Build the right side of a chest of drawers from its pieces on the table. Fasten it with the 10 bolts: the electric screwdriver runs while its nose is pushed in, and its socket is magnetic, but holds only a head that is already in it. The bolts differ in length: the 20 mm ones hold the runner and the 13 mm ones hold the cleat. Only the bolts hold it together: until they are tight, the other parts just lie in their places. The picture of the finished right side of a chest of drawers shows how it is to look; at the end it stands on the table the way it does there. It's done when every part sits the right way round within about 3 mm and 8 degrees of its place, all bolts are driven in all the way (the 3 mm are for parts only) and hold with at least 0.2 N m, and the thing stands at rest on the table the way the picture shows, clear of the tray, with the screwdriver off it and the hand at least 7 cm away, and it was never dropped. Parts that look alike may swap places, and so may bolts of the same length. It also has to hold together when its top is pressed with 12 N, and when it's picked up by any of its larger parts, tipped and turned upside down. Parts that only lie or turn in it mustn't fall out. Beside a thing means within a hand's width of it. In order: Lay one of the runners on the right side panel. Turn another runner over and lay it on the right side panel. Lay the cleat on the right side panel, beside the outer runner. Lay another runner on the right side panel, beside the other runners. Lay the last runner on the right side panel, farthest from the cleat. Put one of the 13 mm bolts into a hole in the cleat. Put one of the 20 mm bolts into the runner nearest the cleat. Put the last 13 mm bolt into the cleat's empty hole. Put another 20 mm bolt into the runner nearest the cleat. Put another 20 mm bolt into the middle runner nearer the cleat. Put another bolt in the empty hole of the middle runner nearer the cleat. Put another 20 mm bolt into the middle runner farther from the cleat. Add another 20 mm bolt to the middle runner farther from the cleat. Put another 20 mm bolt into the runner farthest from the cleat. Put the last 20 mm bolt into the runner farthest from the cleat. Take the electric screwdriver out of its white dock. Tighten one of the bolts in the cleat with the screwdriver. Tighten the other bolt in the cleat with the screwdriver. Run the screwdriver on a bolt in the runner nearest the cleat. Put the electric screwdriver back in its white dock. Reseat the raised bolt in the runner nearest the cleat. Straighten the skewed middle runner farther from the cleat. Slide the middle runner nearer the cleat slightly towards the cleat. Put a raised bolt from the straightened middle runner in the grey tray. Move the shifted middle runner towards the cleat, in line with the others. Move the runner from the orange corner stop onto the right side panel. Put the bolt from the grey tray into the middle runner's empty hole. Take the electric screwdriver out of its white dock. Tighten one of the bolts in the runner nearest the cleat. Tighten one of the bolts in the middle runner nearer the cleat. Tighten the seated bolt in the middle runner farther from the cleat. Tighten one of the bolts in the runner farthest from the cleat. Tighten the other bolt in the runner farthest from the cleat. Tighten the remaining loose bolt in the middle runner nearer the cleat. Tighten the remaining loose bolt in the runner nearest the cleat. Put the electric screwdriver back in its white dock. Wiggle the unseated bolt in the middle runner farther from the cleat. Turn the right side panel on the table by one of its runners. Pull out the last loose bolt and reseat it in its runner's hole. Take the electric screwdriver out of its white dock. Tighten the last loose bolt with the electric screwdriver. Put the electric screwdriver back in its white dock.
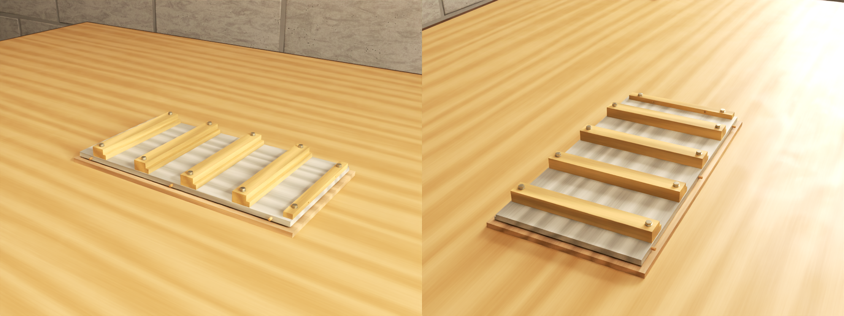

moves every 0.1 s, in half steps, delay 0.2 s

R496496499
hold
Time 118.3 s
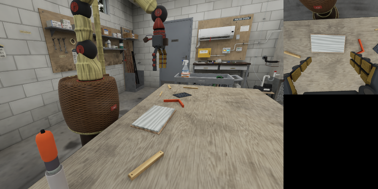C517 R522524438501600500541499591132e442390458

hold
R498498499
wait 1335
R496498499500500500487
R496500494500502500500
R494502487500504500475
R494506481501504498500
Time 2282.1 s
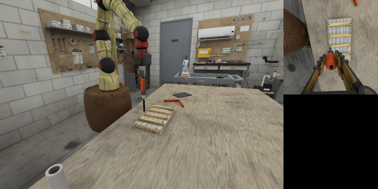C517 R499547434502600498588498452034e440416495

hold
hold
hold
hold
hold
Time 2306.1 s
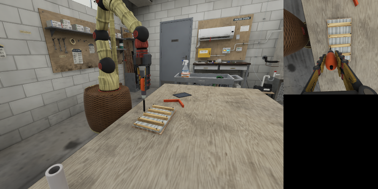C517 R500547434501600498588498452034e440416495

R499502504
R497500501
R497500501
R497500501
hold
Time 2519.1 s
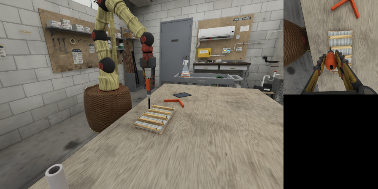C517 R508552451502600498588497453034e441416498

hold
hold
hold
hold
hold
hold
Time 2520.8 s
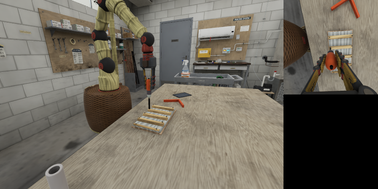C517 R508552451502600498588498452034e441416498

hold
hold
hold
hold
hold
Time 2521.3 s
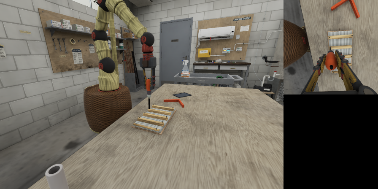C517 R508552451502600498588498452034e441416498

hold
hold
hold
hold
hold
hold
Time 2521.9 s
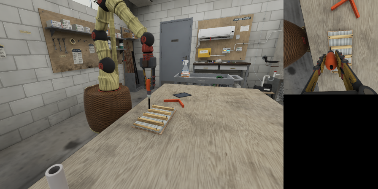C517 R508552451502600498588498452034e441416498

hold
hold
hold
hold
hold
hold
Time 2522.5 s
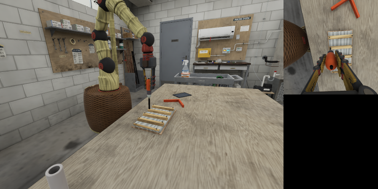C517 R508552451502600498588498452034e441416498

hold
hold
hold
hold
hold
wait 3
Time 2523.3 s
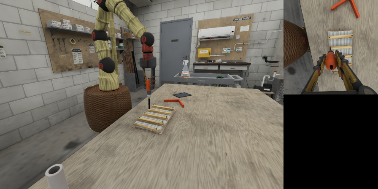C517 R508552451502600498588498452034e441416498

hold
hold
hold
hold
hold
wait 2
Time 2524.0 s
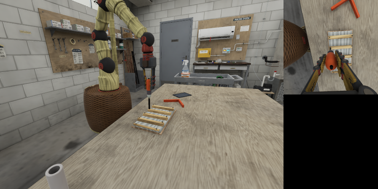C517 R508552451502600498588498452034e441416498

hold
hold
hold
hold
hold
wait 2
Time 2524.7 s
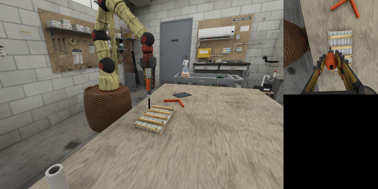C517 R508552451502600498588498452034e441416498

hold
hold
hold
hold
hold
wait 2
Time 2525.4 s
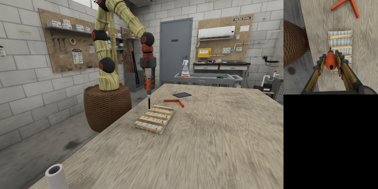C517 R508552451502600498588498452034e441416498

hold
hold
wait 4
R497502501
R498496499
R506494496504500506500
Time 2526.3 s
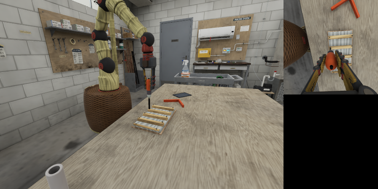C517 R508552451502600498588498452034e441416498

R514494492506500511500
R522496487510500519500
R527498485513500522500
R531500482514502525500
R532502482512502524500
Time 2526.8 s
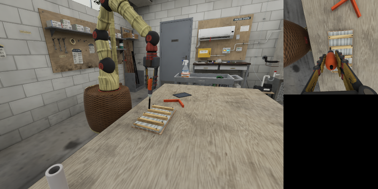C517 R511551450493600502588507452034e449417493

R529504485511500521500
R526504488509500516500
R518498492506500511500
R508490495
R501484498
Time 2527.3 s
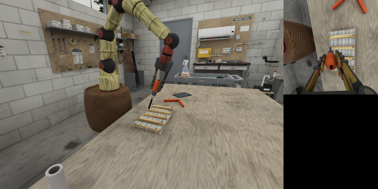C517 R520553445471594514583533454034e469425481

R496478500498500495500
R492472510495500492500
R489470524492500486500
R483472545489500479500
R482476559487500473500
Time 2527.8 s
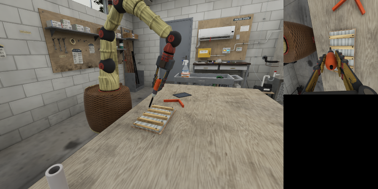C517 R520549446473595513584530454034e464422484

R479482567485500471500
R480486565487500472500
R485494550491500479500
R492502533494500487500
R497506514498500493500
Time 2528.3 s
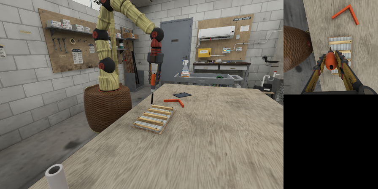C517 R516545461495600501588505452034e444416499

R497506503
hold
R496498500
hold
hold
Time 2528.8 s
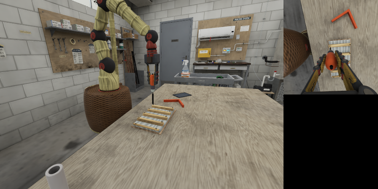C517 R515547465502600499588498452034e439415502

hold
hold
hold
hold
hold
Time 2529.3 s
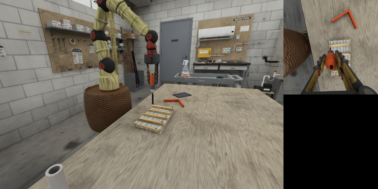C517 R515547465502600499588498452034e439415502

hold
hold
hold
hold
hold
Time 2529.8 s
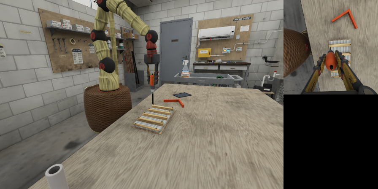C517 R515547465502600499588498452034e439415502

hold
hold
hold
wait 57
R499496504
R499496508
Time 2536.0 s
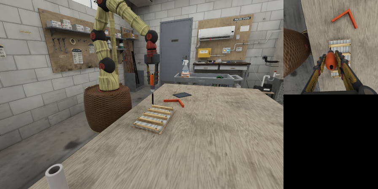C517 R515547465502600499588498452034e439415502

R500496511
R501498509
R500500506
R499500502
R497500501
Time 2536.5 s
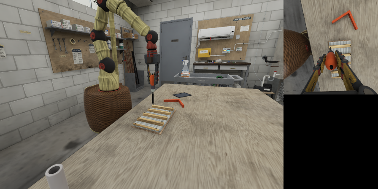C517 R516547467502600498588498452034e439415502

hold
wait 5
R498496499
hold
hold
hold
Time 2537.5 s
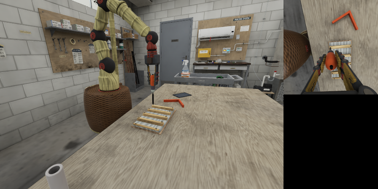C517 R516548468502600499588498452034e439415502

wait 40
R498498499
hold
R497498501
hold
R498498499
hold
hold
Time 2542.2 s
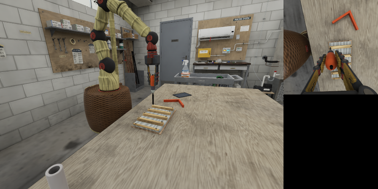C517 R516549468502600499588498452034e439416502

hold
hold
hold
hold
hold
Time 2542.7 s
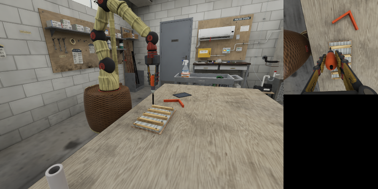C517 R516549468502600499588498452034e440416502

hold
hold
hold
hold
hold
hold
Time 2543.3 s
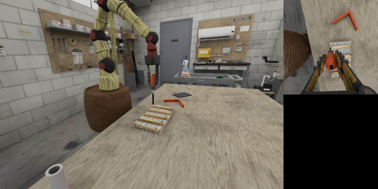C517 R516549468502600499588498452034e440416502

hold
hold
hold
hold
hold
hold
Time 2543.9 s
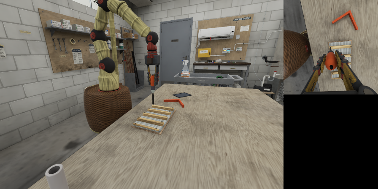C517 R516549468502600499588498452034e440416502

hold
hold
hold
hold
hold
hold
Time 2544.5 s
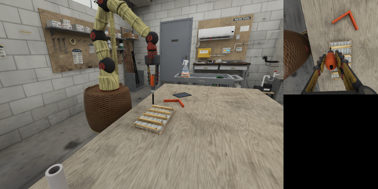C517 R516549468502600499588498452034e440416502

hold
hold
hold
hold
hold
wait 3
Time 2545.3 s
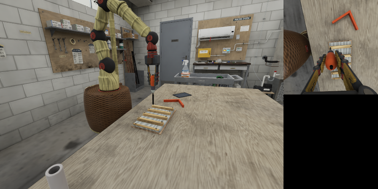C517 R516549468502600499588498452034e440416502

hold
hold
hold
hold
hold
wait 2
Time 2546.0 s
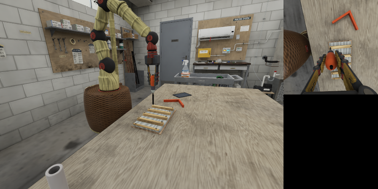C517 R516549468502600499588498452034e440416502

hold
hold
hold
hold
hold
hold
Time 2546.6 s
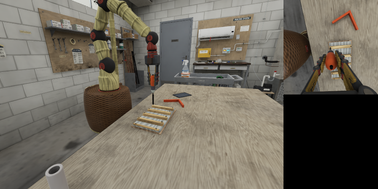C517 R516549468502600499588498452034e440416502

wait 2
R496498499
R496500499
hold
R496502499
hold
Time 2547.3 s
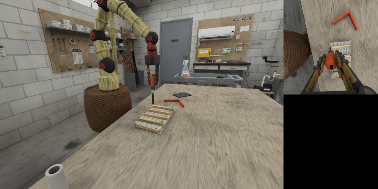C517 R516549468502600499588498452034e440416502

R498502499
R498502499
hold
R496504499
hold
hold
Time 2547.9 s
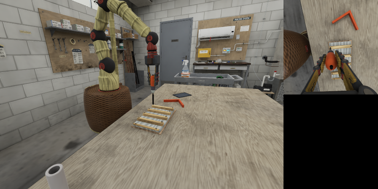C517 R516549468502600499588498452034e440416502

hold
R497502501
hold
R496502500
R496504500
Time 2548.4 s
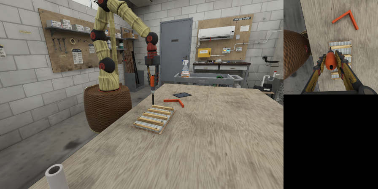C517 R516550468502600499588498452034e440416502

hold
hold
hold
R496504499
hold
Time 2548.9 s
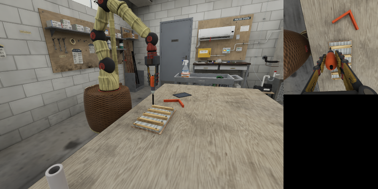C517 R516550468502600498588497452034e440416502

hold
hold
hold
hold
hold
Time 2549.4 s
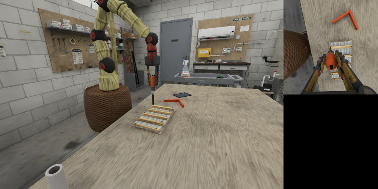C517 R516550468502600499588498452034e440416502

hold
hold
hold
hold
hold
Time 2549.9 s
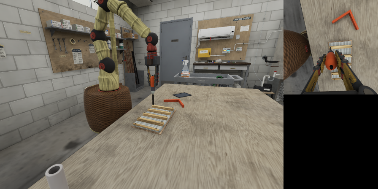C517 R516550468502600499588498452034e440416502

hold
hold
hold
hold
hold
